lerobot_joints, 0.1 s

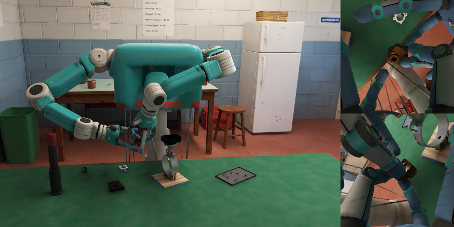R joints 33 58 -61 109 142 -37 95, 342 -101 149, -7 96 -26, -16 -26 -95, 5, tips 0 -9 123, 83 0 118, 0 10 123, -83 0 118. L joints 94 15 -95 77 -54 59 -19, 362 -86 165, -36 -28 -89, 14 -96 24, 43, tips 0 28 123, 93 0 112, 0 -28 123, -93 0 111. Torso joints 477. Base. Camera 1522 -62 587, -96 8 -27, 8 100 1
{"right_j1.pos": 32.9, "right_j2.pos": 58.3, "right_j3.pos": -61.1, "right_j4.pos": 108.7, "right_j5.pos": 142.0, "right_j6.pos": -37.0, "right_j7.pos": 94.6, "right_grip.pos": 4, "right_thumb_x.pos": 0.0, "right_thumb_y.pos": -8.6, "right_thumb_z.pos": 123.0, "right_index_x.pos": 82.7, "right_index_y.pos": 0.0, "right_index_z.pos": 118.4, "right_middle_x.pos": 0.0, "right_middle_y.pos": 9.8, "right_middle_z.pos": 122.9, "right_ring_x.pos": -83.2, "right_ring_y.pos": 0.0, "right_ring_z.pos": 117.9, "left_j1.pos": 94.3, "left_j2.pos": 15.1, "left_j3.pos": -95.4, "left_j4.pos": 77.0, "left_j5.pos": -53.6, "left_j6.pos": 59.1, "left_j7.pos": -18.7, "left_grip.pos": 34, "left_thumb_x.pos": 0.0, "left_thumb_y.pos": 28.5, "left_thumb_z.pos": 123.0, "left_index_x.pos": 92.6, "left_index_y.pos": 0.0, "left_index_z.pos": 111.7, "left_middle_x.pos": 0.0, "left_middle_y.pos": -27.9, "left_middle_z.pos": 122.7, "left_ring_x.pos": -93.0, "left_ring_y.pos": 0.0, "left_ring_z.pos": 111.4, "t1.pos": 476.9, "forward.pos": 0.0, "left.pos": 0.0, "turn_left.pos": 0.0}

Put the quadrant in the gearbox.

{"right_j1.pos": 32.9, "right_j2.pos": 58.3, "right_j3.pos": -61.1, "right_j4.pos": 108.7, "right_j5.pos": 142.0, "right_j6.pos": -37.0, "right_j7.pos": 94.6, "right_grip.pos": 0, "right_thumb_x.pos": 0.0, "right_thumb_y.pos": -4.1, "right_thumb_z.pos": 120.8, "right_index_x.pos": 82.4, "right_index_y.pos": 0.0, "right_index_z.pos": 118.4, "right_middle_x.pos": 0.0, "right_middle_y.pos": 3.5, "right_middle_z.pos": 119.7, "right_ring_x.pos": -83.1, "right_ring_y.pos": 0.0, "right_ring_z.pos": 118.0, "left_j1.pos": 93.5, "left_j2.pos": 14.0, "left_j3.pos": -96.0, "left_j4.pos": 76.5, "left_j5.pos": -54.1, "left_j6.pos": 58.2, "left_j7.pos": -18.6, "left_grip.pos": 34, "left_thumb_x.pos": 0.0, "left_thumb_y.pos": 28.5, "left_thumb_z.pos": 123.0, "left_index_x.pos": 96.1, "left_index_y.pos": 0.0, "left_index_z.pos": 108.0, "left_middle_x.pos": 0.0, "left_middle_y.pos": -28.1, "left_middle_z.pos": 122.6, "left_ring_x.pos": -96.1, "left_ring_y.pos": 0.0, "left_ring_z.pos": 108.4, "t1.pos": 476.9, "forward.pos": 0.1, "left.pos": 0.0, "turn_left.pos": 0.0}
